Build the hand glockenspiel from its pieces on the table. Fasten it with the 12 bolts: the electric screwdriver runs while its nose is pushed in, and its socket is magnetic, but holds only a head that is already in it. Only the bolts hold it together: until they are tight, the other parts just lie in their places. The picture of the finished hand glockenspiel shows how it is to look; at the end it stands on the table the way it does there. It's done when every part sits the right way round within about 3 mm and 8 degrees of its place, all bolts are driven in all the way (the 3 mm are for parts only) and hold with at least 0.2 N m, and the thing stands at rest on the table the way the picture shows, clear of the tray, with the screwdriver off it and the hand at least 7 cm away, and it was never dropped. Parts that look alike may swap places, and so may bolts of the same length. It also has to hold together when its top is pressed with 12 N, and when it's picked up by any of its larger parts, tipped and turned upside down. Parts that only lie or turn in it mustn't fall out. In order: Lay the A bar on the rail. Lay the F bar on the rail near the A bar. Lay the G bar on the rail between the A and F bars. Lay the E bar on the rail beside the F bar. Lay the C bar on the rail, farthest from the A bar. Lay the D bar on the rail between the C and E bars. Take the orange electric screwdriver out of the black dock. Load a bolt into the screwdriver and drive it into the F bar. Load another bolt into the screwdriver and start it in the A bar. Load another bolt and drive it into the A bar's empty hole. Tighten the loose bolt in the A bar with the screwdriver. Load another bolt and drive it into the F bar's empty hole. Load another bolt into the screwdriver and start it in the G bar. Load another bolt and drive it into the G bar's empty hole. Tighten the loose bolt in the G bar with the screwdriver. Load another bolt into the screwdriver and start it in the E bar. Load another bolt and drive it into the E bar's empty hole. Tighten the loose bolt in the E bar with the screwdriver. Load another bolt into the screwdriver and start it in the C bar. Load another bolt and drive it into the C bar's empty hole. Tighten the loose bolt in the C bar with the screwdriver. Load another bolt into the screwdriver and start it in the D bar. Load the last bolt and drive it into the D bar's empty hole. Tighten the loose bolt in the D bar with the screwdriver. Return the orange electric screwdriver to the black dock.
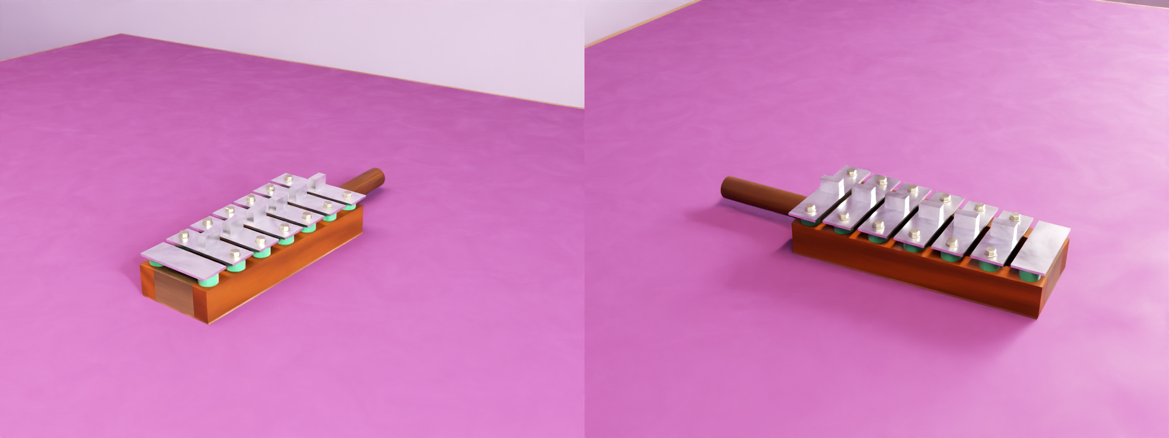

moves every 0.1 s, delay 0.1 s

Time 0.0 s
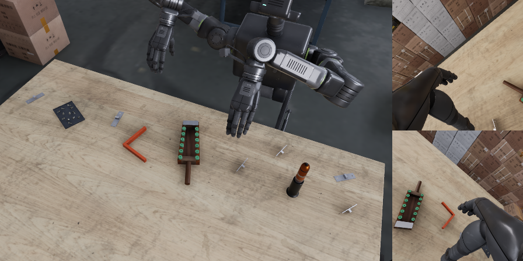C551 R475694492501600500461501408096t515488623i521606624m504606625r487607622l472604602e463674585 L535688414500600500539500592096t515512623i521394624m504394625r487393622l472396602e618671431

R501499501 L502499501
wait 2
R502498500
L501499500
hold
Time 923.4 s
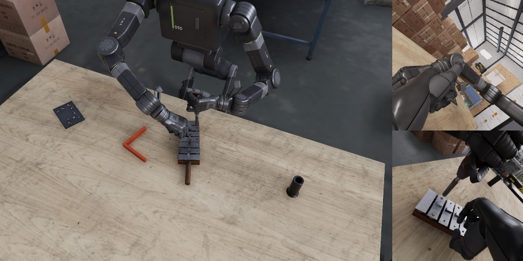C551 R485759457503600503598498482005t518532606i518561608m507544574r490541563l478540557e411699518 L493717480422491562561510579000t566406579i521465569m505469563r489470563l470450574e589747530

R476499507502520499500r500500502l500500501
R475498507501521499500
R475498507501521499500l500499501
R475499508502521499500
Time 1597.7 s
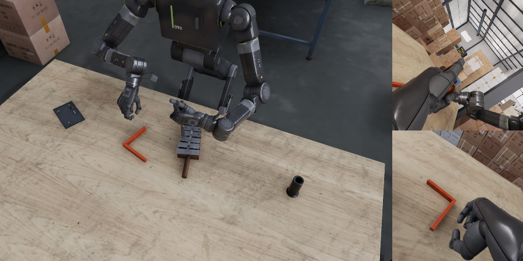C551 R431759480510599491451497413005t518532607i518562608m507543574r490541566l479539560e390730567 L483717467448480583583510554000t568406579i522468570m505470561r488472558l471450572e572744503

R443505504501504503500
R444504504500504503500
R443504504500503503500
R442505503500503503500
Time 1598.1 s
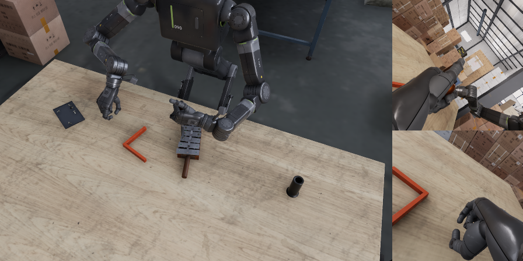C551 R408761481505599491447495415005t518532607i518562608m507543574r490541566l479539560e382723577 L483717467448480583583510554000t568406579i522468570m505470561r488472558l471450572e572744503

R442504504501503503500e484481519
R443503505500503504500
R443503505500504504500
R444505504500504503500
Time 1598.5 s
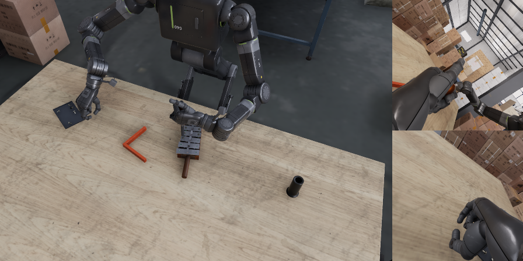C551 R384763483500600492444493418005t518532607i518562608m507543574r490541566l479539560e377716584 L483717467448480583583510554000t568406579i522468570m505470561r488472558l471450572e572745503

R447509503501503503500
R452513503501503504500
R465516501
R476517500500502502500
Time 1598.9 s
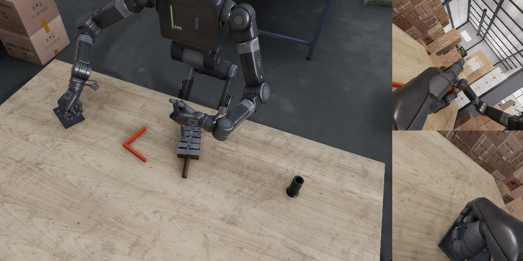C551 R364769484496600493441492420005t518532607i518562608m507543574r490541566l479539560e376714586 L483717467448480583583510554000t568406579i522468570m505470561r488472558l471450572e572745503

R487514499
R495510499
R499505500
hold
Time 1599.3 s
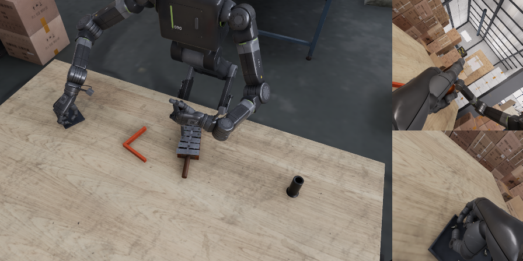C551 R360774484495600493440492420005t518532607i518562608m507543574r490541566l479539560e377716585 L483717467448480583583510554000t568406579i522468570m505470561r488472558l471450572e572745503

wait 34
R501499500
R502501499
R502502499e500499499
R502504500499500501500
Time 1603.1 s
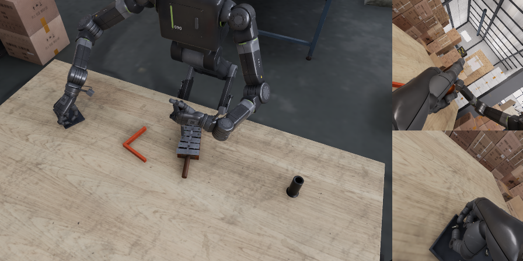C551 R361775483495600493440492420005t518532607i518562608m507543574r490541566l479539560e377716585 L483717467448480583583510554000t568406579i522468570m505470561r488472558l471450572e572744503

R500504500
R501505500
R501502500
hold
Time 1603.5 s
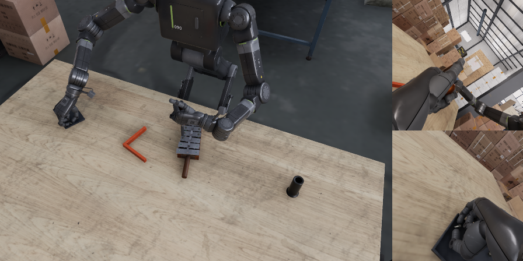C551 R361776483495600493440491421005t518533606i518562608m507543574r490541566l479539560e377717585 L483717467448480583583510554000t568406579i522468570m505470561r488472558l471450572e572744503

Rt500502500i501497500
Rt500504500i501495500
hold
Rt500503500i500495500
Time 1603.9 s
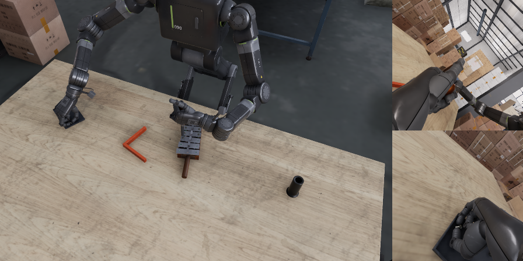C551 R361776483495600493440491421000t518536606i519558608m507543574r490541566l479539560e377717585 L483717467448480583583510554000t568406579i522468570m505470561r488472558l471450572e572744503

Ri500495500
Rt500501500i501495500
Rt500502500i501496499
Rt500502500
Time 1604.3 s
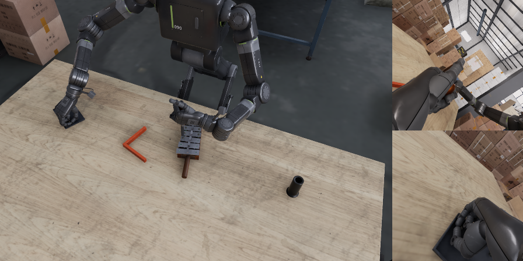C551 R361776483495600493440491421000t518538606i519552608m507543574r490541566l479539560e377717585 L483717467448480583583510554000t568406579i522468570m505470561r488472558l471450572e572744503

Rt500499500i500499500
Rt500501499i500497499m500500499r500500499l500500499
Rt500502498i500496498m500500497r500500497l500500497
Rt500503498l501500497
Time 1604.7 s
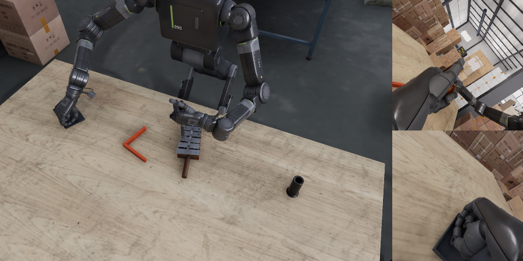C551 R361776483495600493440491421000t518538606i519551608m507543573r490541565l479539558e377717585 L483717467448480583583510554000t568406579i522468570m505470561r488472558l471450572e572744503

Rt501504499i501496498m500500497r500500497
Rm500500497r500500497l501501498
Rm500500497l500500498
R500498500t500504498m500500497r500500497l500500498
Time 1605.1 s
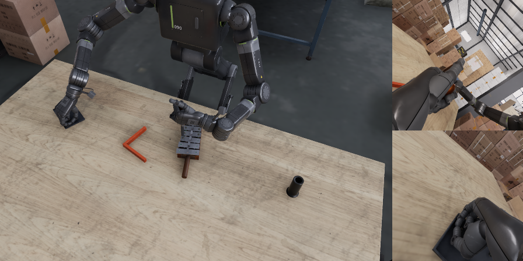C551 R361776483495600493440491421000t518538606i520551608m507543569r490541561l479540555e377717585 L483717467448480583583510554000t568406579i522468570m505470561r488472558l471450572e572744503

R500497500m500500497r500500497l500500498
R501494500m500500497
R501491501m500501498r500501498l500501499
R501491501m500501498l500501499
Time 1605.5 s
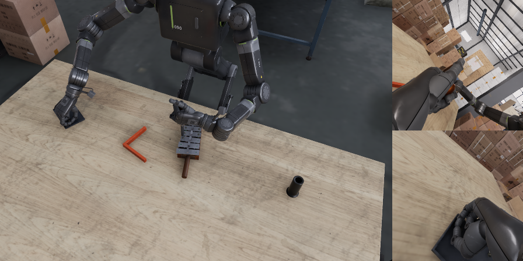C551 R361775483495600493440491421000t518538606i520551608m507544566r490541559l479540553e377716585 L483717467448480583583510554000t568406579i522468570m505470561r488472558l471450572e572744503

R500493501
Rr499501499l500501499
hold
hold
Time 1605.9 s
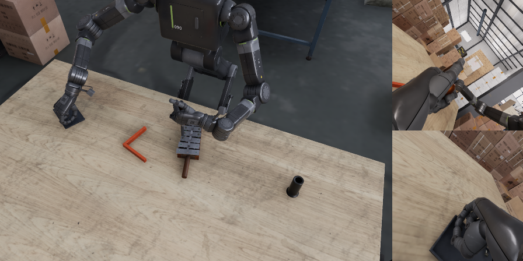C551 R361773483495600493440491421000t518538606i520551608m507544564r489542557l478541552e377716585 L483717467448480583583510554000t568406579i522468570m505470561r488472558l471450572e572744503

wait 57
R501498501500499500500
R501497501500497500500
R500496501500493500500
R500496501500488500500
R500497502500484500500
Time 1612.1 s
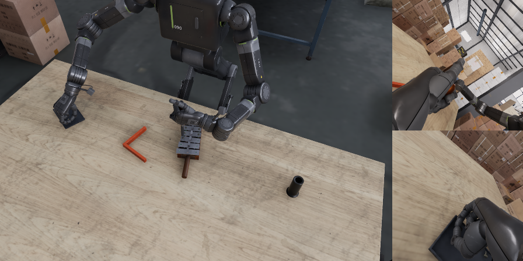C551 R361773483495600492446491417000t518538606i520551608m507544564r489542557l478541552e375714586 L483717467448480583583510554000t568406579i522468570m505470561r488472558l471450572e572744503

R500498502500482500500
R500499503500481500500
R501498503500480500500
R501498503500481500500
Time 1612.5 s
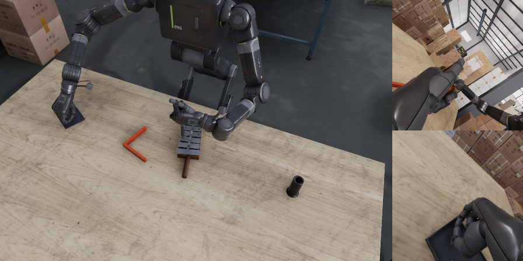C551 R361773484497600492468491405000t518538606i520551608m507544564r489542557l478541552e373709588 L483717467448480583583510554000t568406579i522468570m505470561r488472558l471450572e572744503

R500498502500481500500
R499498502499480500500
R500498502499480500500
R500498502500480500500
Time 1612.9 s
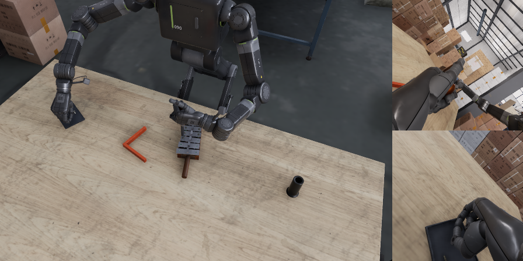C551 R360772485499600491495491401000t518538606i520551608m507544564r489542557l478541552e372706588 L483717467448480583583510554000t568406579i522468570m505470561r488472558l471450572e572744503

R501498502500480500500
R502498502500480500500
R502498502500480500500
R501498502500480500500
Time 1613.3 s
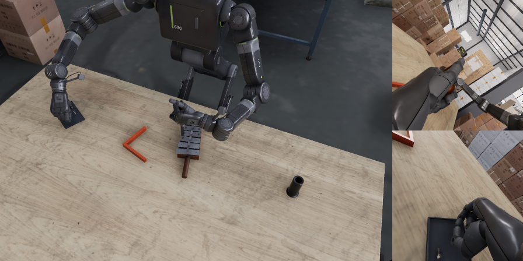C551 R361772486502600491522491403000t518538606i520551608m507544564r489542557l478541552e373708585 L483717467448480583583510554000t568406579i522468570m505470561r488472558l471450572e572744503

R500498502500480500500e502502484
R500498502500480500500
R501498502500480500500
R501498502500480500500
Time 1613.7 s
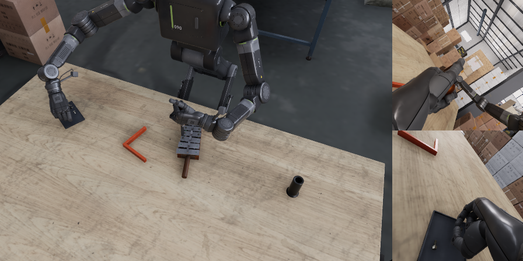C551 R360772487504600492549491413000t518538606i520551608m507544564r489542557l478541552e374709578 L483717467448480583583510554000t568406579i522468570m505470561r488472558l471450572e572744503

R500498501500480500500
R501499502500481500500
R501499502500482500500
R501500502500484500500
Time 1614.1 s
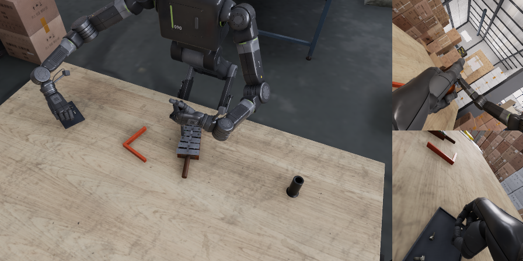C551 R361772487507600493570490429000t518538606i520551608m507544564r489542557l478541552e376710568 L483717467448480583583510554000t568406579i522468570m505470561r488472558l471450572e572744503

R501504501500489500500
R500507502501494501500
R500509502
R501508501
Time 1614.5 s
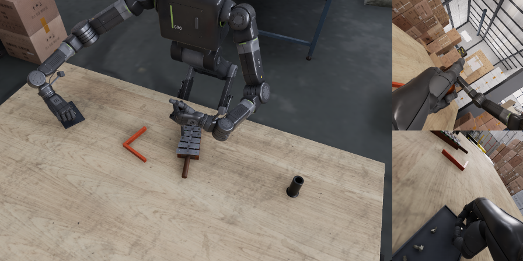C551 R360774488507600495579491440000t518538606i520551608m507544564r489542557l478541552e378710562 L483717467448480583583510554000t568406579i522468570m505470561r488472558l471450572e572744503

R501505501
R501502501t500502499i500498498
Rt500501500i500499500
Rt500499500i500501500
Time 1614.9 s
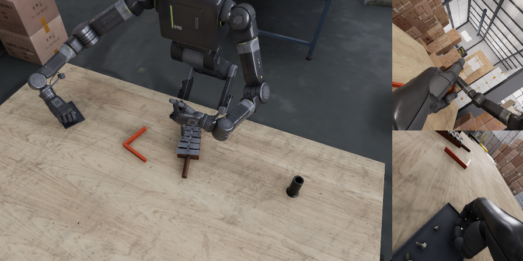C551 R360776488507600495579491440000t517538606i519552608m507544564r489542557l478541552e378711562 L483717467448480583583510554000t568406579i522468570m505470561r488472558l471450572e572744503

Rt500498500i500502500
Rt500497500i500503500
Rt500496500i500503500
Rt500492501i499510500m500499503r500500502l500500502
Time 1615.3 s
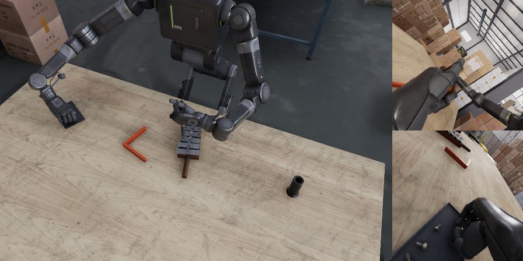C551 R360777488507600495579491440000t517537605i519553608m507544564r489542557l478541552e379711562 L483717467448480583583510554000t568406579i522468570m505470561r488472558l471450572e572744503

Rt500491501i498511500m500499506r500499504l500499504
Rt500492501i498507500m500500506l500499503
Rt500494502i499501500m500500506
Rr500500502l500500502
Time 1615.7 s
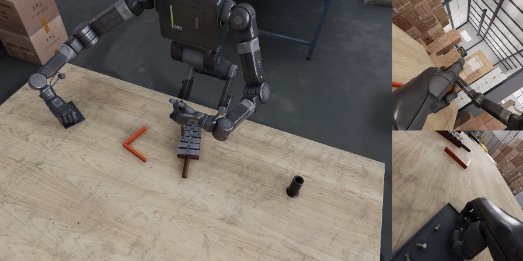C551 R361776488507600495579491440010t517529605i518564608m507544570r490541561l478540555e378711562 L483717467448480583583510554000t568406579i522468570m505470561r488472558l471450572e572744503

Rm499500503
Ri500499500r500500502
R500500501r500500502l500500502
Rt500498502m500500501
Rt500499502r500500502l501500501
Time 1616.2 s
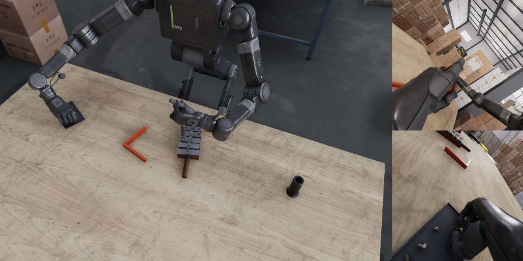C551 R360776488507600495579492440009t517528607i518562608m506543574r490541565l479540559e378710562 L483717467448480583583510554000t568406579i522468570m505470561r488472558l471450572e572744503

hold
Rl501499501
Rt500499501r500499501
hold
Rt500499501
Rt500500501
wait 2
R501500500
R501497500
R501494500
R501490500
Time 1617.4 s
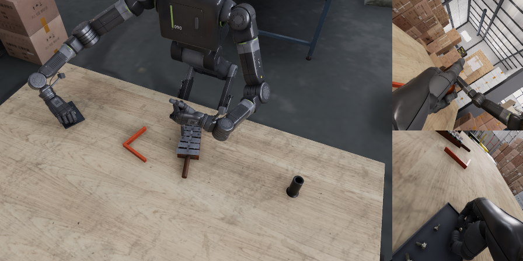C551 R360776488507600495579492440009t518529607i518562608m506543574r490540566l479539559e378710562 L483717467448480583583510554000t568406579i522468570m505470561r488472558l471450572e572744503

R502487501t500502499
R502488501t500503499
R501492501t500503499
R501496500
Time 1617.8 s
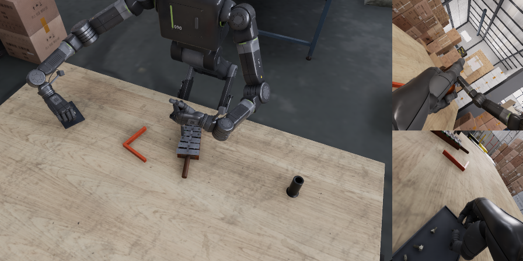C551 R361772488507600495579491440007t518531606i518562608m506543574r490540566l479539559e377709564 L483717467448480583583510554000t568406579i522468570m505470561r488472558l471450572e572744503

hold
hold
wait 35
R501498500500501500500
R501498500500503499500
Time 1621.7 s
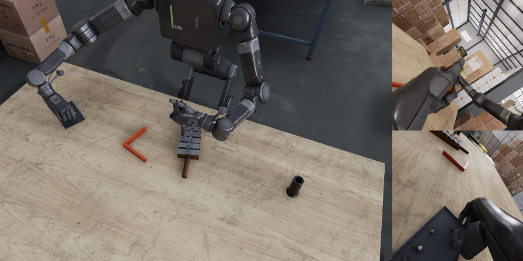C551 R361772488507600495579491440006t518532606i518562608m506543574r490540566l479539559e377709564 L483717467448480583583510554000t568406579i522468570m505470561r488472558l471450572e572744503

R500498501500507498500
R500498501499512498500
R500497501499516497500e494500522
R500497501500518497500
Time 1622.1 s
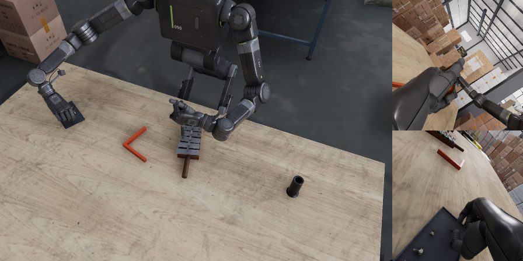C551 R361771487509599493571489431006t518532606i518562608m506543574r490540566l479539559e376710570 L483717467448480583583510554000t568406579i522468570m505470561r488472558l471450572e572744503

R499497501500519496500
R500498501499520496500
R500497501499520496500
R500497501500519496500
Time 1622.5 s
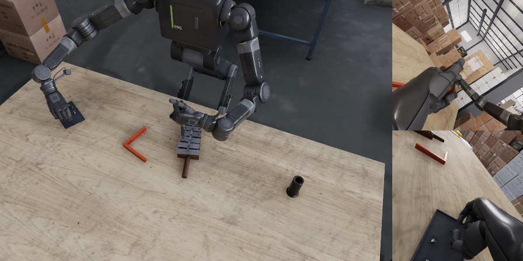C551 R360771487512599490549486414006t518532606i518562608m506543574r490540566l479539559e374710579 L483717467448480583583510554000t568406579i522468570m505470561r488472558l471450572e572744503

R500497501500519496500
R500497501499520497500
R501498501499520497500
R501499501500519496500
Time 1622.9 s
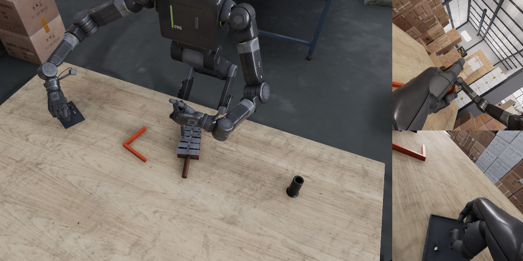C551 R360770487514598486523483404006t518532606i518562608m506543574r490540566l479539559e373708587 L483717467448480583584510554000t568406579i522468570m505470561r488472558l471450572e572744503

R501499501500519496500
R501499501500520496500
R502500501499520497500e495488511
R501501501500520497500
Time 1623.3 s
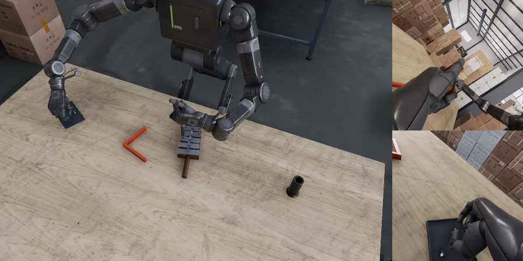C551 R360770487516597482495483402006t518532606i518562608m506543574r490540566l479539559e372705592 L483717467448480583584510554000t568406579i522468570m505470561r488472558l471450572e572744503

R501500501500520496500
R501500501500520496500
R501500501499520496500
R501500501499519496500
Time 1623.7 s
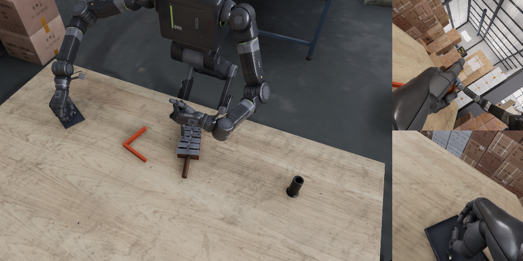C551 R360771488515596478468484407006t518532606i518562608m506543574r490540566l479539559e371703594 L483717467448480583583510554000t568406579i522468570m505470561r488472558l471450572e572744503

R500500501500520496500
R500501500500520496500
R500500500500520496500
R500499501500520496500
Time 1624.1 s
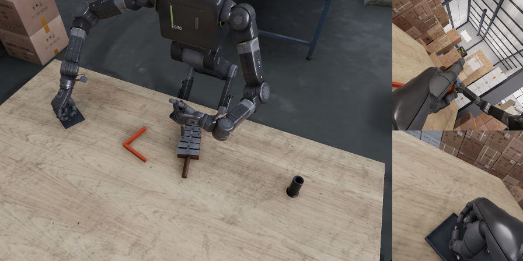C551 R360772487514595474443486419006t518532606i518562608m506543574r490540566l479539559e373707596 L483717467448480583583510554000t568406579i522468570m505470561r488472558l471450572e572744503

R501499501500520497500
R501499501500520497500
R501498500500520496500
R501498500500520496500
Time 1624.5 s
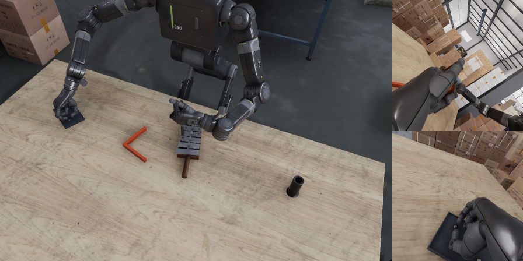C551 R359772488511595470422490438006t518532606i518562608m506543574r490540566l479539559e375713595 L483717467448480583583510554000t568406579i522468570m505470561r488472558l471450572e572744503

R502498500500519497500
R502498501500520497500
R501498501500520496500
R502498500500519496500
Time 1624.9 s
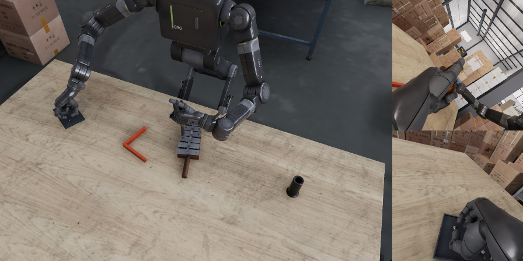C551 R359771488507594467407494463006t518532606i518562608m506543574r490540566l479539559e378719592 L483717467448480583583510554000t568406579i522468570m505470561r488472558l471450572e572744503

R501498500500518497500
R500500500500517497500e506508486
R500503500500514498500
R501506501500510498500
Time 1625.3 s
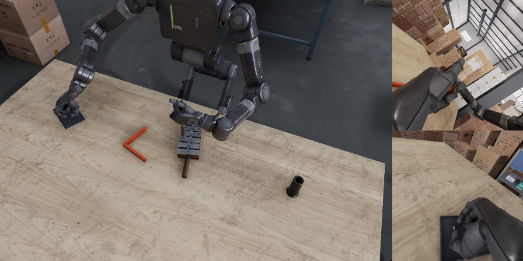C551 R359771487504594465401499487006t518532606i518562608m506543574r490540566l479539559e381722587 L483717467448480583583510554000t568406579i522468570m505470561r488472558l471450572e572744503

R501506502500505499500
R500505502500502500500
hold
hold
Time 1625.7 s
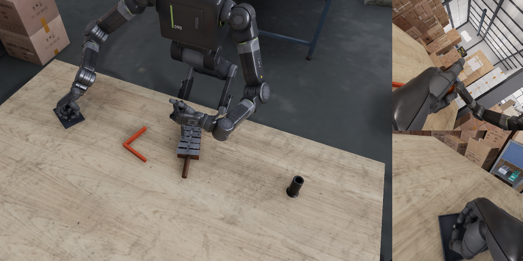C551 R359774488502594465400500494006t518532606i518562608m506543574r490540566l479539559e382724586 L483717467448480583583510554000t568406579i522468570m505470561r488472558l471450572e572744503

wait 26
R501499500
R501501500
R501502500
R501504500
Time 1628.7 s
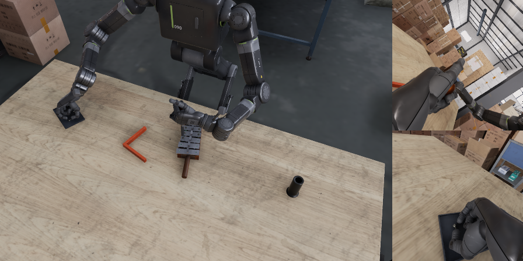C551 R359774488502594465400500494006t518532606i518562608m506543574r490540566l479539559e382724586 L483717467448480583583510554000t568406579i522468570m505470561r488472558l471450572e572744503

R501504499
R501504500
R501502500
hold
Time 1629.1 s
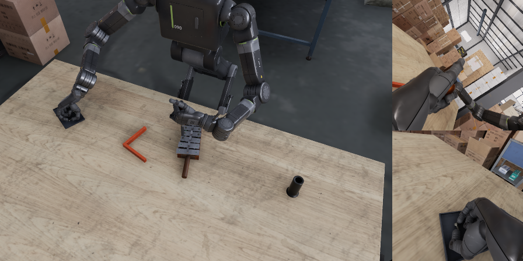C551 R359776487502594465400500494006t518532606i518562608m506543574r490540566l479539559e383725585 L483717467448480583583510554000t568406579i522468570m505470561r488472558l471450572e572744503

Ri500498499
Rt500503499i501496498m500500497r500500497l500500498
hold
Rt500503499i500497499m500500497l501500497
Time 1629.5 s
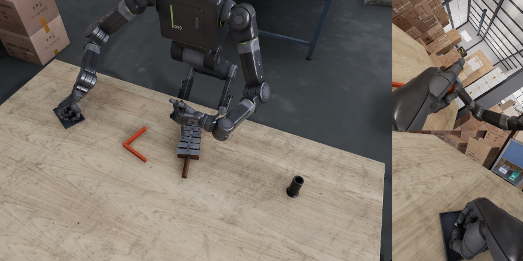C551 R359777487502594465400500494002t518534605i519559606m506543572r490540564l479539558e383725585 L483717467448480583583510554000t568406579i522468570m505470561r488472558l471450572e572744503

Ri500498500m500500497r500500497l501501497
Ri500498500m500500497
Rt500501500m500500497r500500497l500500498
Rt500502500i500498500m500500497r500501497l500500498
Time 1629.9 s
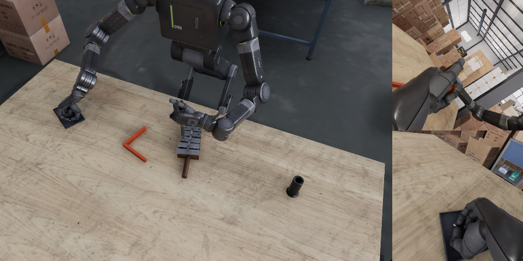C551 R359777487502594465400500494000t518536605i519557606m506543568r490540561l479540555e383725585 L483717467448480583583510554000t568406579i522468570m505470561r488472558l471450572e572744503

Ri500498500m500500497l500500498
Rt500502500m500501498r500501498l500501498
Rt500502500i500498500m500501498r500501498
Rm500501499l500501499
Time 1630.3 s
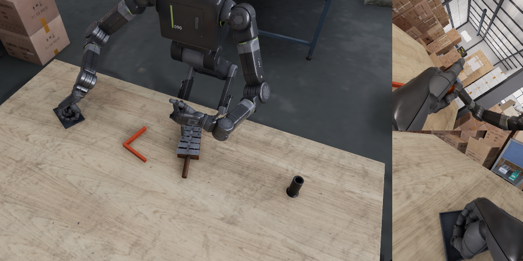C551 R359777487502594465400500494000t518538605i519555606m506544565r490541558l479541553e383725585 L483717467448480583583510554000t568406579i522468570m505470561r488472558l471450572e572744503

Rt500502500i500498500r500501499
hold
Rm500500501r500501500
Rt500498500i500502500m500500502r500500503l500500502
